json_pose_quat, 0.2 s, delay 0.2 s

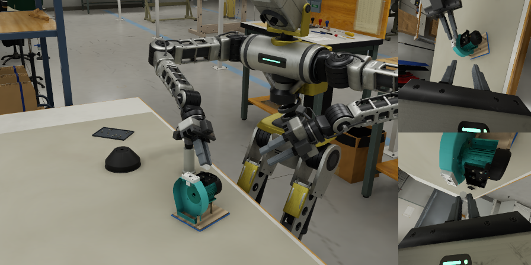R 503 100 174, 33 71 -62, -85 -5 -52, 14. L 401 239 209, 58 -61 -55, -56 19 -81, 37. Base. Camera 1278 920 724, -62 -68 -38, -74 67 1
{"right": {"position": [0.503, 0.100, 0.174], "rotation": [0.427, -0.720, 0.539, 0.091], "gripper": 0.014}, "left": {"position": [0.401, 0.239, 0.209], "rotation": [0.114, -0.435, 0.764, -0.463], "gripper": 0.037}, "base": [0.000, 0.000, 0.000]}

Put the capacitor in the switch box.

{"right": {"position": [0.503, 0.100, 0.175], "rotation": [0.426, -0.719, 0.541, 0.091], "gripper": 0.009}, "left": {"position": [0.398, 0.285, 0.205], "rotation": [0.026, -0.631, 0.664, -0.400]}}
